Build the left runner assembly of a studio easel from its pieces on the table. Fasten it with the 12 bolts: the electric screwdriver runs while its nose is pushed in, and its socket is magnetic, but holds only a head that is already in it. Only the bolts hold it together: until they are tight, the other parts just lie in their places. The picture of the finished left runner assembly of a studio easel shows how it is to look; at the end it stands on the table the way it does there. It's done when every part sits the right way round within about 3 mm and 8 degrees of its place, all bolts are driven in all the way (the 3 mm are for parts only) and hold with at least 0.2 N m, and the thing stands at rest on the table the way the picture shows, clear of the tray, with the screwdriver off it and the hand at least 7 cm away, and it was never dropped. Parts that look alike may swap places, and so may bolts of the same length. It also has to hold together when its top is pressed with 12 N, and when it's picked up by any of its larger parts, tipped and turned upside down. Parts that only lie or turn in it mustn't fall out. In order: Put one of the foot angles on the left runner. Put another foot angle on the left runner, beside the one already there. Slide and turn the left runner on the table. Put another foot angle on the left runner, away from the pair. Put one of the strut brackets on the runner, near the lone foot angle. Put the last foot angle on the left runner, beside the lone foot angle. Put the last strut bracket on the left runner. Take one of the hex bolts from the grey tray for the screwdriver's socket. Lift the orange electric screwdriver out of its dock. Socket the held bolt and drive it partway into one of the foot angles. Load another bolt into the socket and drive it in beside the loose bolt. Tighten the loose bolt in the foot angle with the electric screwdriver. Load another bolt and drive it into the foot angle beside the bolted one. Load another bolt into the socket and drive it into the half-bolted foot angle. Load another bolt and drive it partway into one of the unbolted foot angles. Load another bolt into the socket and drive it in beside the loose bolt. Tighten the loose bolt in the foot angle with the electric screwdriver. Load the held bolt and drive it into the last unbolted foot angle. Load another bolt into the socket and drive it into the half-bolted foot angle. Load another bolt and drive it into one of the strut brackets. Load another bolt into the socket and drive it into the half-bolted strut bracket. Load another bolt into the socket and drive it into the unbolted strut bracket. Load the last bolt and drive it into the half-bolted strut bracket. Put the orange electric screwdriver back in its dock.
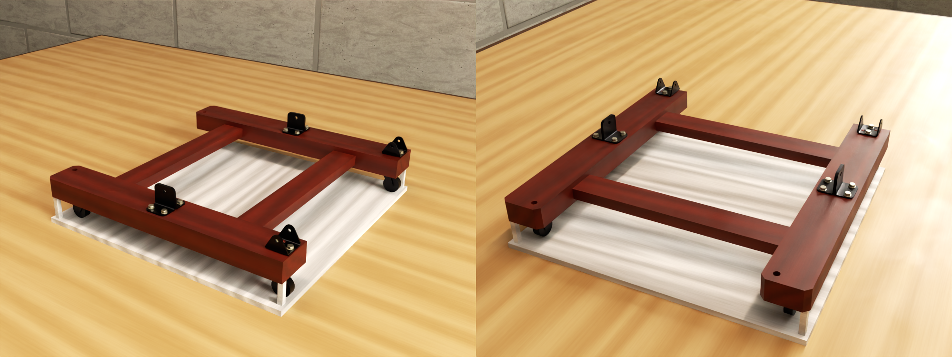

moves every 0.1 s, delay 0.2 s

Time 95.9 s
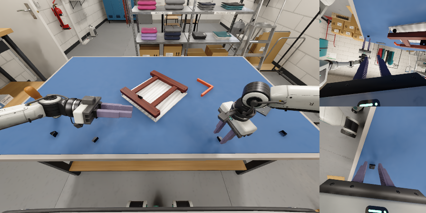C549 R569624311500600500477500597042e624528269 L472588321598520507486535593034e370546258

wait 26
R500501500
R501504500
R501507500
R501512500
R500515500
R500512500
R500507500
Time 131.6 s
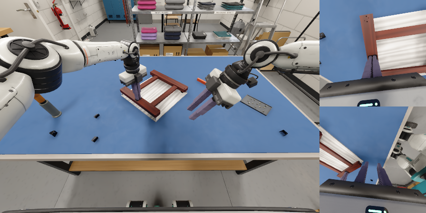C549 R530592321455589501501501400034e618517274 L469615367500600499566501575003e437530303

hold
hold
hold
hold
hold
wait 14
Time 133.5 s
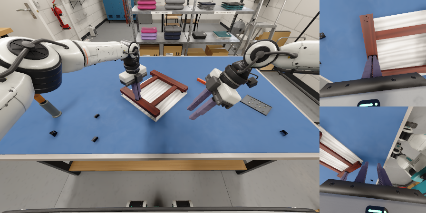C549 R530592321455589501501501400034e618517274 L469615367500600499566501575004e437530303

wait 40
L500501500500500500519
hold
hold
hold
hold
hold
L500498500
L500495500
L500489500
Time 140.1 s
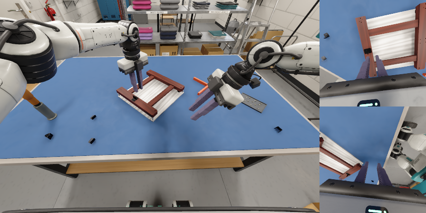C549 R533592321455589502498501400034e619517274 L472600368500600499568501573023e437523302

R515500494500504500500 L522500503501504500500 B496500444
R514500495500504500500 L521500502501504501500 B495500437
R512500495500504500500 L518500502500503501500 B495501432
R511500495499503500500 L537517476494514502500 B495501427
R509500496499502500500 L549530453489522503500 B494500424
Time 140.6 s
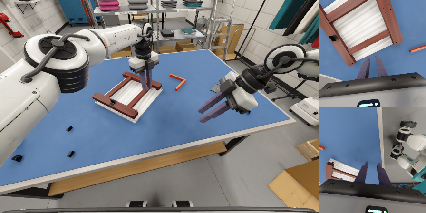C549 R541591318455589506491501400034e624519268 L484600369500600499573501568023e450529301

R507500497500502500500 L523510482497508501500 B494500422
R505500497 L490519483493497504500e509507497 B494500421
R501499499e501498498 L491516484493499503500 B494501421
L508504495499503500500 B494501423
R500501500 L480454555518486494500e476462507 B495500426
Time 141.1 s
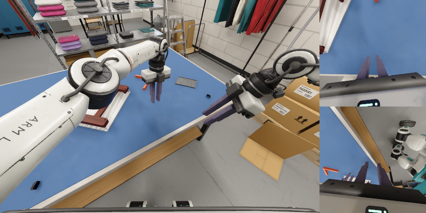C549 R545593316455589507487501401034e627522264 L494613355494599484583514555023e463538298

R496498501e498498504 L473457550516483493500e464454510 B495500430
R493500502500498499500 L499517481493505501500 B495500436
R493502503 L490507505500498501500 B496501443
R492500506500497500500 L475479531509489498500e475488506 B497500450
R486499504500496500500e492496512 L469483516505491498500e463481508 B497500458
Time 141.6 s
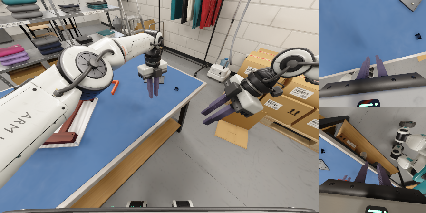C549 R543592317455589506489501401034e627520264 L493608360497599490581509558023e461532299

R486499504500497500500 L481503498500496499500 B497500467
R487500505500497500500 L480498500501496500500 B498500477
R485502505500496500500 L476501497500496500500 B499500487
R483500506500495500500 L475500497500496500500e470492500 B502500496
R485500505500496500500 L478500497500496500500 B512500500
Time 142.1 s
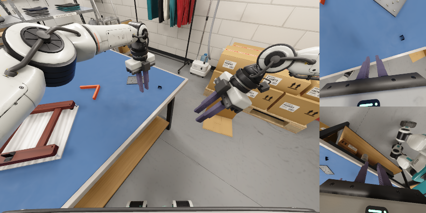C549 R536592319455589503495501400034e622518269 L478601369499600499570501571023e447525302

R489500504500497500500 L484500498500497499500 B527500501
R495501504 L491501500499498500500 B542500500
R498501503 L496502501 B552500500
L500502500 B556500500
B554500500
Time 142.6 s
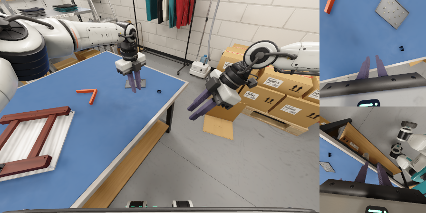C549 R530592321455589501500501400034e618517271 L469600367500600500566500575023e436521299

B548500500
B538500500
B524500500
B509500501
R498499498 L498498498 B500500505
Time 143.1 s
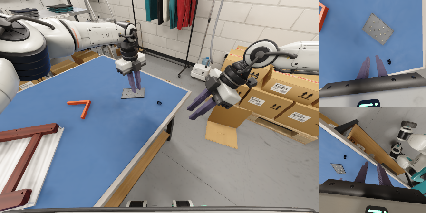C549 R530592321455589500500501400034e618517272 L469601367499600499566501575023e436521300

R495499500501499500500 L493498497501499500500 B499500513
R491500503500497500500 L486500498500497500500 B501500522
R487501505500496500500 L481501498500496499500 B502500530
R486500504500496500500 L480500496500496499500 B503500538
R486499502500497500500 L481499494500497500500 B504500546
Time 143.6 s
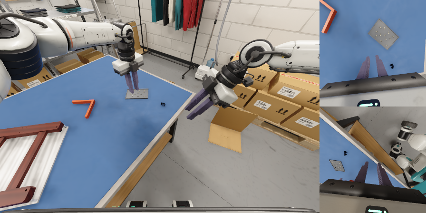C549 R527592322455589499503501400034e617517274 L465600366499600499564501577023e434520302

R486500502500497500500 L481500495500497500500 B504500553
R487501503500497500500 L482501495500497500500 B504500560
R488500502500497500500 L483500495500497500500 B504500565
R489499502501497500500 L485500495499497500500 B504501570
R491500502500497500500 L487500496499497500500 B504501574
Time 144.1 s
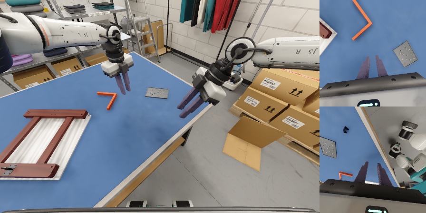C549 R520592324455589496510500400034e612517279 L455600364500600500559500580023e425517301

R492500502500498500500 L489500496 B505500577
R493500501 L492500497500498500500 B505500579
R495500500501499500500 L494499497 B505500581
R496500500 L495499498500499500500 B505501582
L497500499 B505501581
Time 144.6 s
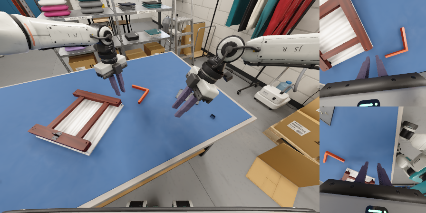C549 R515592324455589494514501401034e608517282 L449600362500600499556501583023e419516299

B504500579
R502500500 L502500500 B504500576
R504499499500501500500 L505500501500501501500 B504500573
R505500499 L507500503 B505500569
R506500499500502500500 L509500503500502500500 B504500564
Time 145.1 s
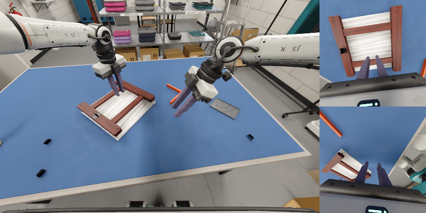C549 R515592325455589495514501401034e608517283 L448600362500600499555500583023e418516299

R508500499 L511499503500502500500 B504501558
R509500498500502500500 L512500503500502500500 B503501551
R511500498500503500500 L514500504500503500500 B502500544
R513500498500504501500 L516500505500503500500 B502500537
R513500497500503501500 L519499505500503500500 B502500529
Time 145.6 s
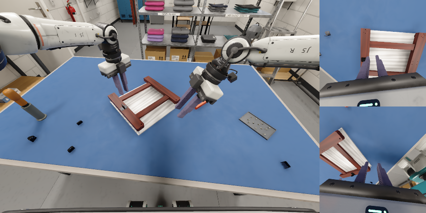C549 R519592324455589496511501401034e610517282 L454600363500600499558500581023e422517300

R514500498500503500500 L519500505500504500500 B501500520
R514500497500504500500 L520501505500504501500 B501500511
R515500496500504500500e510497488 L521500504500504501500
R513500497500503500500 L519500504500503500500
R509500498500502500500 L513500503500502500500
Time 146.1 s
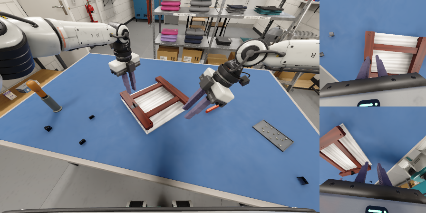C549 R527592322454589499503501400034e615517278 L464600366500600499564501577023e429520301

R505500498 L506500502
L502500501
hold
R500500500500501500500 L501500501500501500500
hold
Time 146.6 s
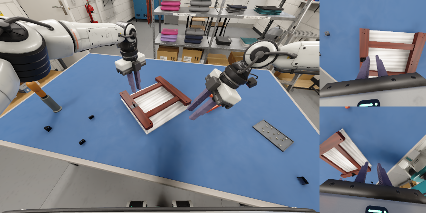C549 R530592321455589500501501400034e618517274 L469600367500600499566501575023e436522302

hold
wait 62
L500500500500500500540
R500501501501498500500 L497501501501501501540
R500501503502495499534 L493502503503502502540
R501503508504491497500 L486505507507504505540
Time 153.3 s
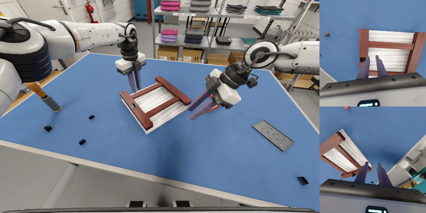C549 R530592321454589501500501400034e618517274 L469600367499600499566501575023e436522302

R502504512507486496500 L478508511510505508540
R502505516509480496500 L471511513512507511500
R503506519510476495500 L466512515515509513500e477497496
R503507521511475494500 L468513514514508512500e476504497
R503506522511474494500 L474514512511507509500e481507498
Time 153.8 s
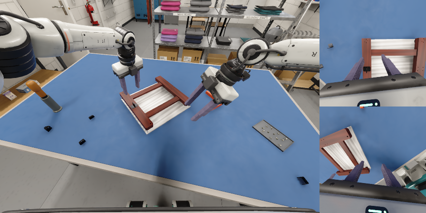C549 R531593327459591500523510403068e614517278 L459604372488598514573499569068e430519301

R503506521510473494500 L483513508508505507500e488508499
R503506521510473494500 L490511504504503505500
R503506521509473494500 L496508502502501502500
R503505521508473494500 L499506501
R503506521508472494500
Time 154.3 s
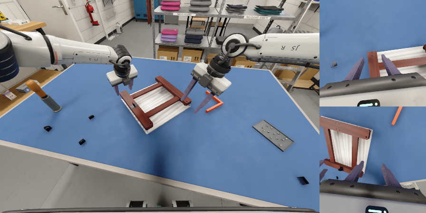C549 R532597338469595500568522430068e606519286 L447611377475591533580500560068e421522300

R503506522508472494500 L500501500
R503506521507472494500
R502506521506472494500
R502506521505472494500e477502512
R503505522504472494500 Le499502500
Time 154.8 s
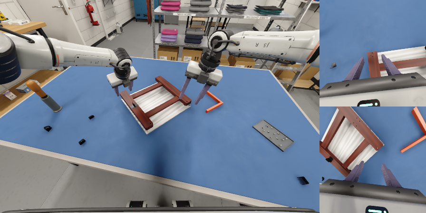C549 R534600349481598500596519477068e596522294 L447612377475591534580500560068e421522300

R504505522504472494500
R503507521503471494500
R502506520503473494500
R502508518502477494500
R502510514502482496500
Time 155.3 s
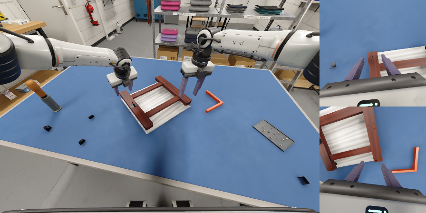C549 R536603361492600499595508531068e582525300 L447612377475591534580500560068e421523300

R502513509501487497500
R502514505501493498500
R500513502500497499500
R500510501
R500506501
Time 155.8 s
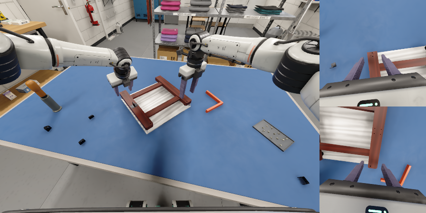C549 R537609367499600500581501559068e573530302 L447612377475591534580500560068e421523300

R500503500
R500502500
hold
hold
hold
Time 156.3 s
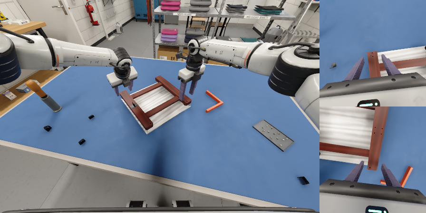C549 R537612368499600500581501559068e572532303 L447612377475591534580500560068e421523300

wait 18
R500501500 L500501500
R500505500 L500505500
R500510500 L500510500
R500515501 L500515500
R500516501501500500500 L500517500
R500513500 L500513500
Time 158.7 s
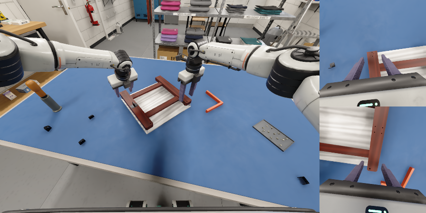C549 R537615368499600500581501559068e572533303 L447615377475591534580500560068e421524300

R501508500 L500507500
L501503500
hold
hold
R500500500500500500460 L500500500500500500460
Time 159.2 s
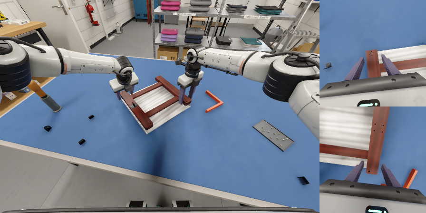C549 R537620368499600501581500559068e572536303 L447620377475591534580500560068e423527301

R500500500500500500460 L500500500500500500460
R500500500500500500460 L500500500500500500460
hold
R500500500500500500460 L500500500500500500460
R500500500500500500460 L500500501500500500490
R500500500500500500490 L500500501500500500490
R500500500500500500490 L500500501500500500490
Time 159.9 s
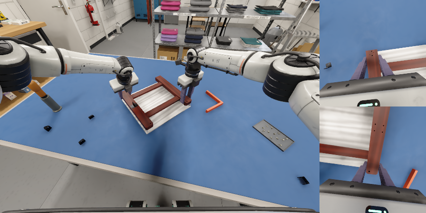C549 R537620368499600501581500559043e572536303 L447620377475591534580500560043e423527301

R500500500500500500490
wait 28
R500500496500501500500 L501499500500501500500
R501500488500503500500 L502499499500503500500
R501500479500505500500 L504499498500506500500
R501500474499507500500 L506499497500507500500
R501500471499508500500e522488494 L507499497500508500500
R500500468499509500500 L507499496500509500500
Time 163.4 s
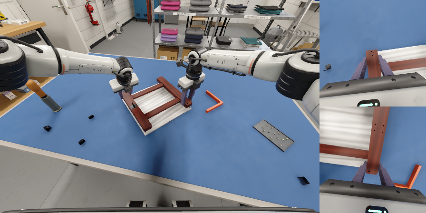C549 R537620362499600501584500554043e577534302 L448620377477591535584500555043e421527300

R500500465499509500500 L509499495500510500500
R499500462498510500500 L510499495500510500500
R499500460498511500500 L512499494500511500500
R497500458499511500500 L513499493500511500500
R496500456499512500500e514489491 L514499492500512500500
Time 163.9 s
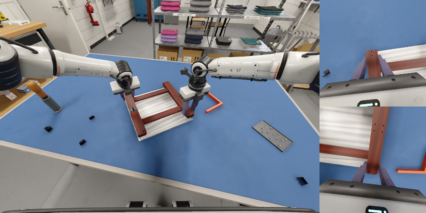C549 R537622344499600501592500538043e590530297 L452621375483591539592500539043e419526300

R495499456498512500500 L515499492500512500500
R494498456498513500500 L516499491500513500500
R494498457498513500500 L517499491500513500500
R494498459499512500500 L518499491500512500500
R494497461499512500500 L519498491500512500500
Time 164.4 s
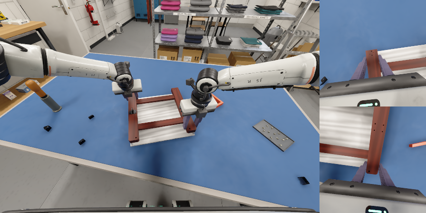C549 R535620321499600502599500515043e598523292 L460620371493591542599500516043e416524298

R493497461499512500500 L519498491500512500500
R492498463499511500500e498495501 L519499490501511499500
R492499465499511500500 L518499490501511499500
R491499467499511501500 L518499490501511500500
R491499469499510501500 L518499490500510500500
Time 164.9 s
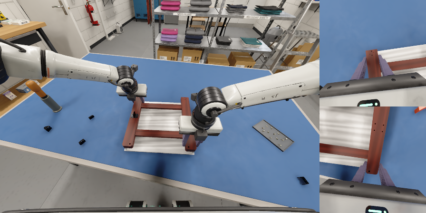C549 R532621300500600502600500492043e600522291 L470621366503591542600500493043e415524298

R491498471498509500500 L517499490500510500500
R491498474498509500500e490499505 L516499490500509500500
R493499477499508500500 L516499491501508499500
R494499480499507500500 L514499491501507499500
R494499483499506501500 L512499493500506500500
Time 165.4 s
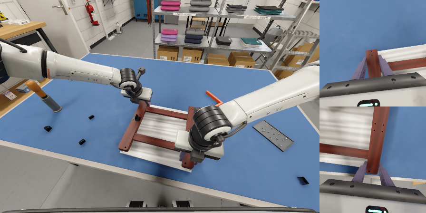C549 R527620284500600502596501473043e595521294 L479620361511591540597500474043e416523298

R496499488499504501500 L508499495500504500500
R498499494
hold
L500499499
hold
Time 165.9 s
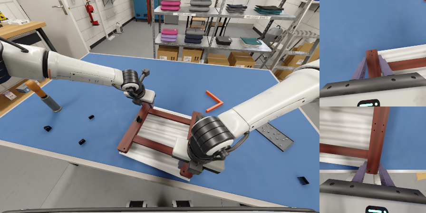C549 R525620278500600501594501466043e591522296 L483620358514591540594500466043e417523299

hold
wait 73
R499500500500500500519 L500499500500500500519
hold
hold
hold
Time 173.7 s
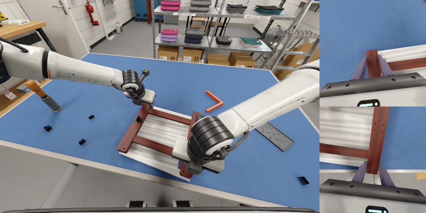C549 R525620278500600501594501466043e591522296 L483620358514591540594500466043e417523299

hold
hold
R501499499 L499499500
R501496499 L500495499
R500490500 L500490499
R500483500e503486496 L500484500
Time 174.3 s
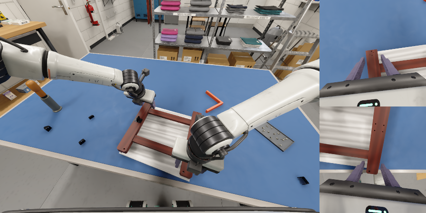C549 R525620278500600501594501466062e591522296 L483620358514591540594500467062e417523299

R500476500 L498479500500499500500
R500469500 L494475499499497499500
R500466500 L487478497497494498500
R500467500 L476485495494490497500e483489491
R500471500499500500500 L465495493492486496479
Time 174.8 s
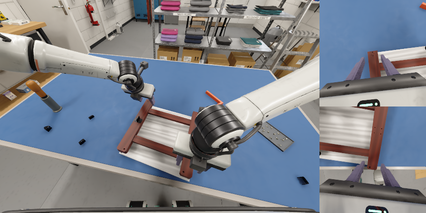C549 R525610278500600501594501466062e594515293 L482611358514591540595499469062e414518297

R499479500 L455502492491481496500
R499488500 L448508490490478496500
R500495500 L447509490489477496500
L448510489489477497500
R500500500 L449509488490477498500e479503485
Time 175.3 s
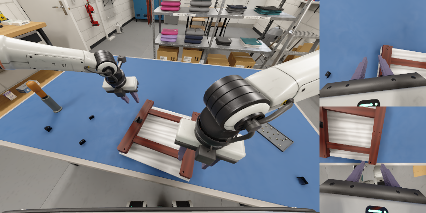C549 R525597278499600501594501466062e597509289 L461609354510595530599490499041e401517290

L448509488490477499500
L447507488490476499500e479512485
L447507489491476500500
L449508489491477501500
L452509490492478501500
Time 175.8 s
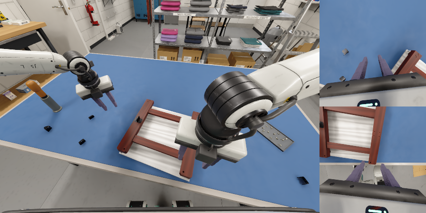C549 R525596278499600500594501466062e597508289 L433613347505599514589489544041e388520282

L460511492493481501500
L469513494495486502500e494513497
L481514496497492502500
L491513498499496501500
L497509500
